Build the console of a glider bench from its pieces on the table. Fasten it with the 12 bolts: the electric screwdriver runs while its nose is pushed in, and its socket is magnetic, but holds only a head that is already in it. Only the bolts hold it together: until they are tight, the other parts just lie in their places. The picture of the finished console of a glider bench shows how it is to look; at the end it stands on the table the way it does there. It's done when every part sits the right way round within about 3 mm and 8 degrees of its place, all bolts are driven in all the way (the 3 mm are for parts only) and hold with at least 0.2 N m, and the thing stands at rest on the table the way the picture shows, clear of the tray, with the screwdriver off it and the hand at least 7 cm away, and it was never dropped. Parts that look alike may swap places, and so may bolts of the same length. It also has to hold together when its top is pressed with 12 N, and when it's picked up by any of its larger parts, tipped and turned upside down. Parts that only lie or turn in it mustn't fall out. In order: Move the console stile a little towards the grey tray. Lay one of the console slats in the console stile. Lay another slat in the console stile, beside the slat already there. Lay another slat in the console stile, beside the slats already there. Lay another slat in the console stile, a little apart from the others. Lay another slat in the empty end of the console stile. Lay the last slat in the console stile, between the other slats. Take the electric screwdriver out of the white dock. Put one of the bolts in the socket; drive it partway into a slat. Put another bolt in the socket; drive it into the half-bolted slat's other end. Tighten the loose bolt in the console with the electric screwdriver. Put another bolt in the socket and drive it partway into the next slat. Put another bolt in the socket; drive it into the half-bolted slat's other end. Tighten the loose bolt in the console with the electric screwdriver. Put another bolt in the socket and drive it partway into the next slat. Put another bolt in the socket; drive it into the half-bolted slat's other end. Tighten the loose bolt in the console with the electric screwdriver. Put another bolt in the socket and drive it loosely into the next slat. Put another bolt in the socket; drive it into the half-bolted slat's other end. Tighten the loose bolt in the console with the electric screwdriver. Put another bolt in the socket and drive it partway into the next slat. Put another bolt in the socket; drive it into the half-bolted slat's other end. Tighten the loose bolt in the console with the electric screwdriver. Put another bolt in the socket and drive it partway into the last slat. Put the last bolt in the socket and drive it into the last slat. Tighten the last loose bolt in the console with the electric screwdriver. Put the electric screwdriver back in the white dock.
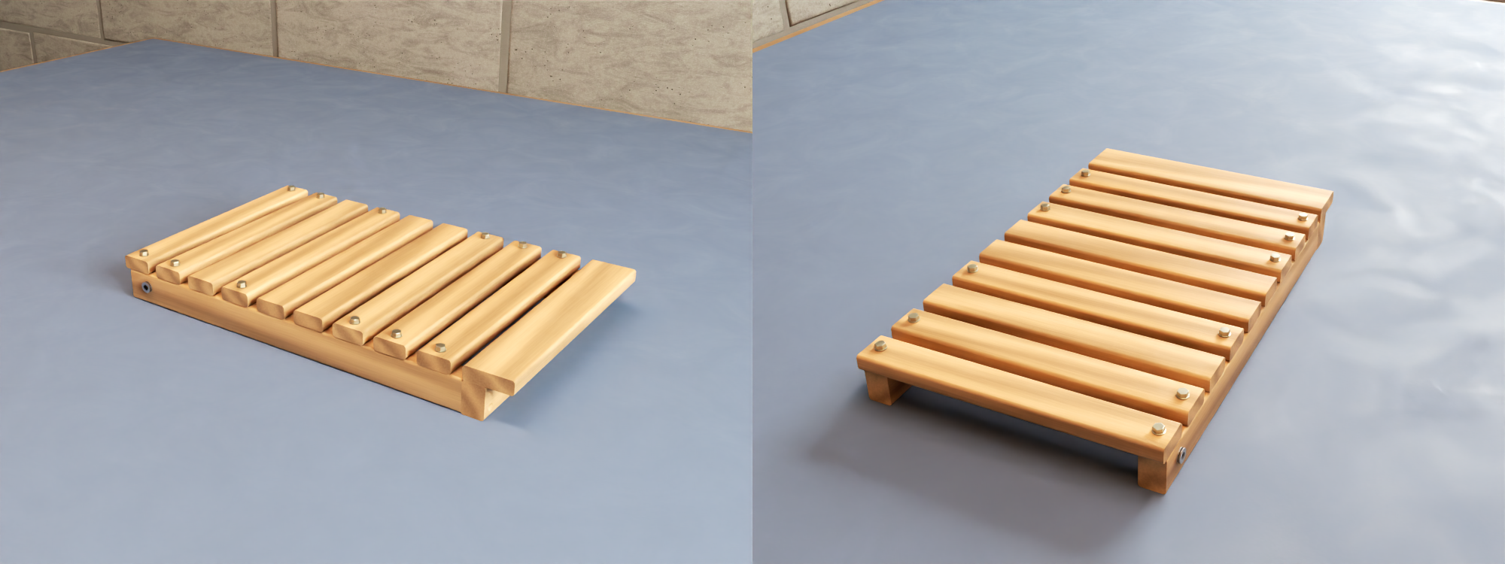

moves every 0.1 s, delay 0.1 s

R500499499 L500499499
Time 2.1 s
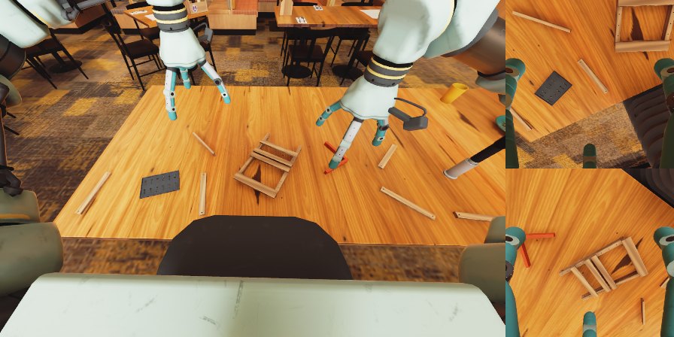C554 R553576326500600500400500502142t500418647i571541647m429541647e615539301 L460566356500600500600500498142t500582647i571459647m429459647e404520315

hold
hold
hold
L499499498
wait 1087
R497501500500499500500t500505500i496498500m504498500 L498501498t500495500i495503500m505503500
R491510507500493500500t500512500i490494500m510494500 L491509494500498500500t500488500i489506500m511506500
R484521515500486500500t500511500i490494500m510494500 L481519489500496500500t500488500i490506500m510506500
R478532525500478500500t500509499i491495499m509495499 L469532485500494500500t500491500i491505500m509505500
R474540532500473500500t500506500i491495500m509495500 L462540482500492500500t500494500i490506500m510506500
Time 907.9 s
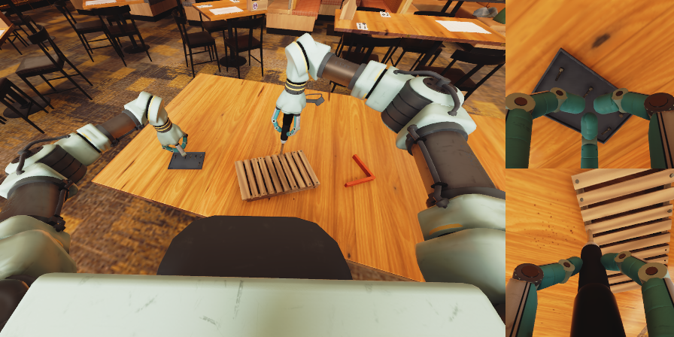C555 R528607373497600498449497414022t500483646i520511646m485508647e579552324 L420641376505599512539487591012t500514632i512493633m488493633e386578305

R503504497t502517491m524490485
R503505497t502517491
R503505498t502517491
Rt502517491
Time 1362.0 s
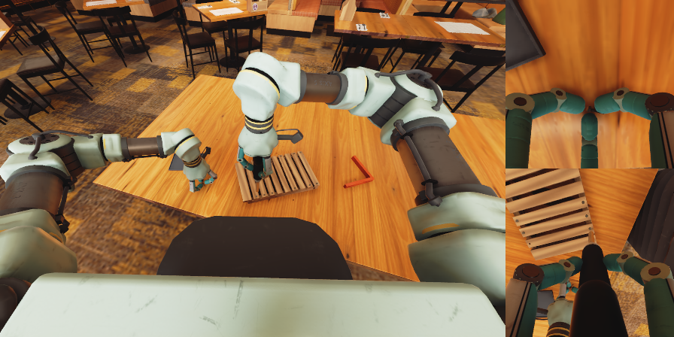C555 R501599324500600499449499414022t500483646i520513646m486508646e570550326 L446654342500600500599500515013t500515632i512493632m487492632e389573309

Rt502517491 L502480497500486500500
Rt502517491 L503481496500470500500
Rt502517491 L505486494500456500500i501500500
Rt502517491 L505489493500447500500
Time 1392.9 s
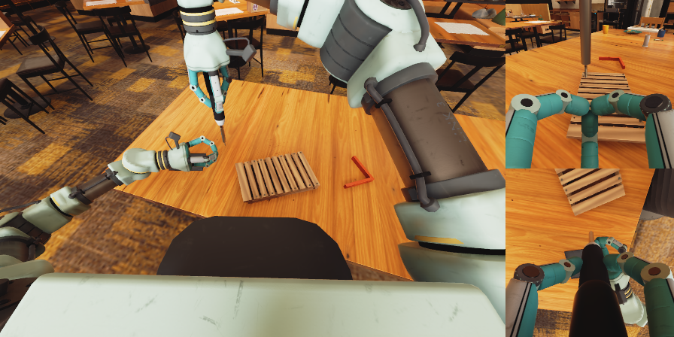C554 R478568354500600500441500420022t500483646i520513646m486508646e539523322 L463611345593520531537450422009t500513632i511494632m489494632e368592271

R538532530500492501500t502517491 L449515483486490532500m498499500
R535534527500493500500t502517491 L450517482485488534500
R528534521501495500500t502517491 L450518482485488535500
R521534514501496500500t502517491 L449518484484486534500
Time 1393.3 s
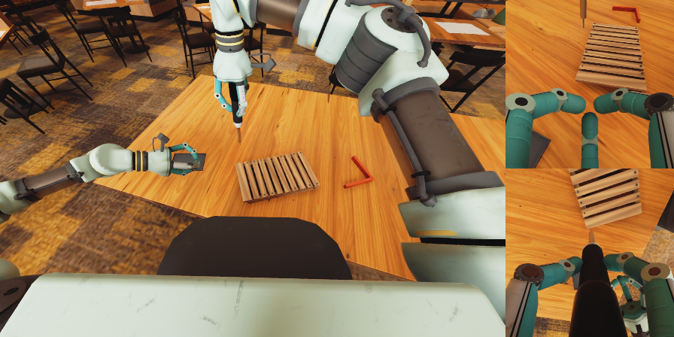C555 R489580363500600500447500415022t500483646i520513646m486508646e547531325 L445619339573559534564458436011t500514632i512493632m488493632e358570266

R513536507t502517491 L451516488481482531500
R507538503t502517491 L455513491479476526500
R503541500t502517491 L459511492477470521500
R502541499t502517491 L461510491476466518500
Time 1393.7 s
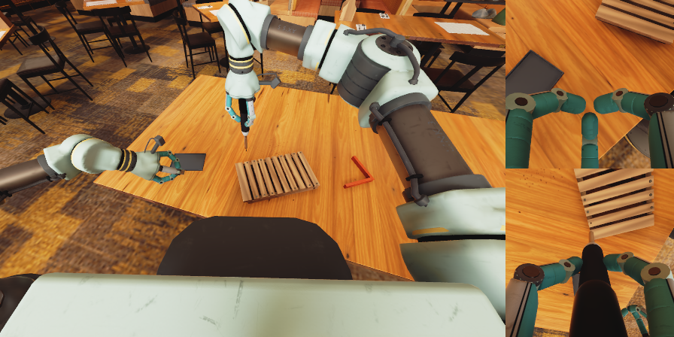C554 R491592365500600500448500414022t500483646i520513646m486508646e551539327 L431624337547582533586467461011t500514632i512493632m488493632e357564265

R502536498t502517491 L462510490475464516500
R501529498t502517491i473483482 L463510490475463516500
R501520498t502517491 L462510490475463516500
R501513498t502517491 L463510491475464515500
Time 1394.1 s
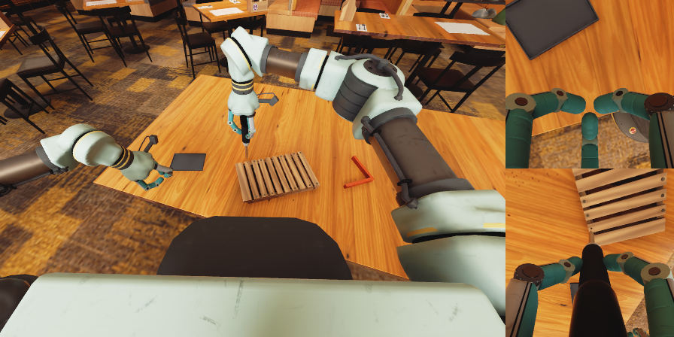C554 R491604365500600500448500414022t500483646i521513646m486508646e552547328 L416629333519596521597479508011t500514632i512493632m488493632e358563269

Rt502517491 L467509492478468514500
R501501499t502517491 L473507494481473511500
Rt502517491 L483504496488483508500
Rt502517491 L492501497494491504500
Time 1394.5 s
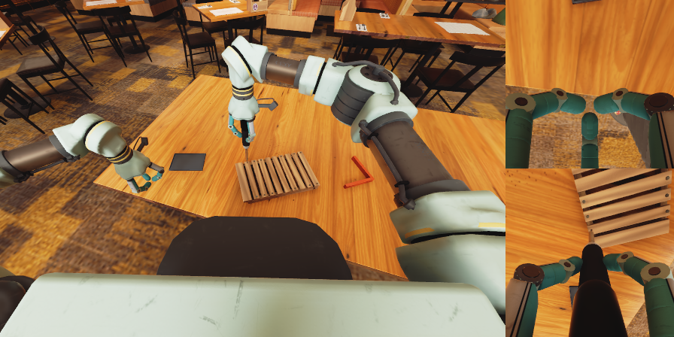C555 R491606364500600500448500414022t500483646i521513646m486508646e552548328 L406632331502600502591498542011t500514632i512493632m488493632e361564275

Rt502517491 L498499498
Rt502517491
Rt502517491
Rt502517491
Rt502517491
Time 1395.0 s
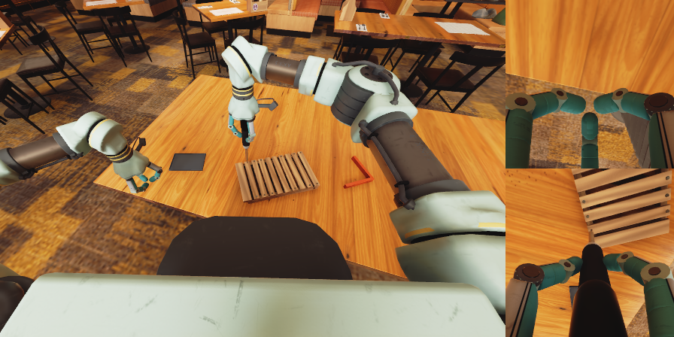C555 R491606365500600500448500414022t500483646i521513646m486508646e552548328 L405632330500600500589500545011t500514632i512493632m488493632e361564276

Rt502517491
Rt502517491
Rt502517491
Rt502517491
Rt502517491
Rt502517491
Rt502517491
Rt502517491
Rt502517491
Rt502517491
Rt502517491
Rt502517491
Rt502517491
Rt502517491
Rt502517491
Rt502517491
Rt502517491
Rt502517491
Rt502517491
Rt502517491i472484482
Rt502517491
Rt502517491
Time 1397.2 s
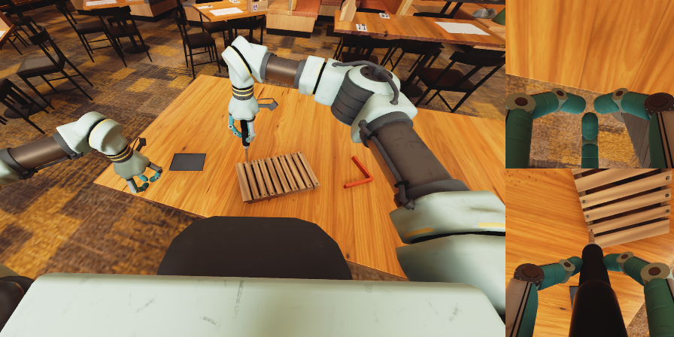C555 R491606365500600500448500414022t500483646i520513646m486508646e552548328 L405632330500600500589500545011t500514632i512493632m488493632e361564276

Rt502517491
Rt502517491
Rt502517491
Rt502517491
Rt502517491
Rt502517491
Rt502517491
Rt502517491
Rt502517491
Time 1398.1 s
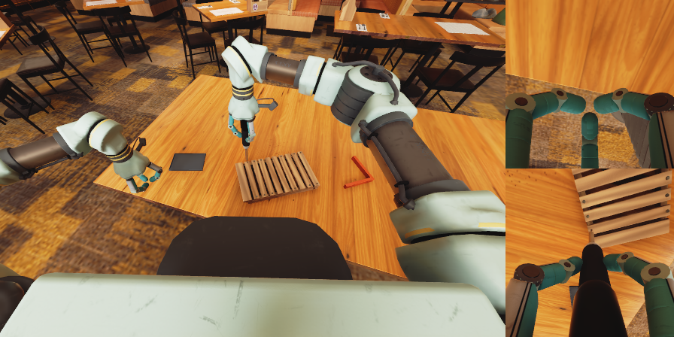C555 R491606365500600500448500414022t500483646i520513646m486508646e552548328 L405632330500600500589500545011t500514632i512493632m488493632e361564276

Rt502517491
Rt502517491
Rt502517491
R501499498t502517491
R502500497t502517491
Rt502517491
R501499497t502517491
R501499498t502517491
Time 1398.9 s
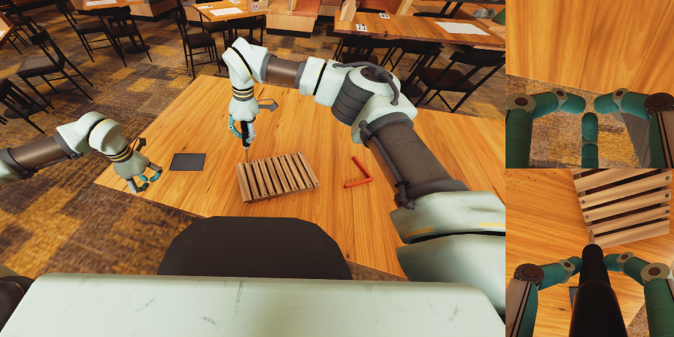C555 R491606364500600500448500414022t500483646i520513646m486508646e552549328 L405632330500600500589500545011t500514632i512493632m488493632e361564276

R501500498t502517491
R501501498t502517491
R501502498t502517491
R501502498t502517491
